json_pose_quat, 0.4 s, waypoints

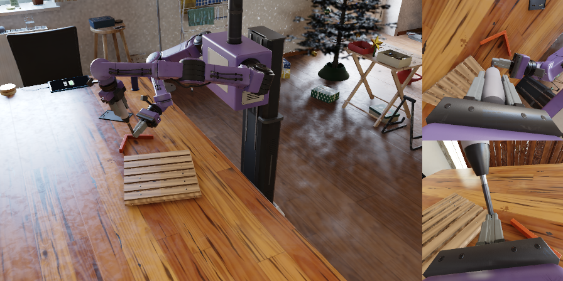R 520 -7 94, 80 46 -39, 50 -87 0, 1. L 575 23 236, -29 -18 -94, -81 -47 35, 37. Base. Camera 883 1519 987, -37 -77 -52, -90 43 0
{"right": {"position": [0.520, -0.007, 0.094], "rotation": [0.141, -0.806, -0.215, -0.534], "gripper": 0.001}, "left": {"position": [0.575, 0.023, 0.236], "rotation": [0.155, 0.853, -0.492, -0.083], "gripper": 0.037}, "base": [0.000, 0.000, 0.000]}

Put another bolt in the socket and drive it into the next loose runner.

{"right": {"position": [0.521, -0.007, 0.094], "gripper": 0.016}, "left": {"position": [0.574, 0.022, 0.237], "rotation": [0.157, 0.853, -0.491, -0.083], "gripper": 0.027}}
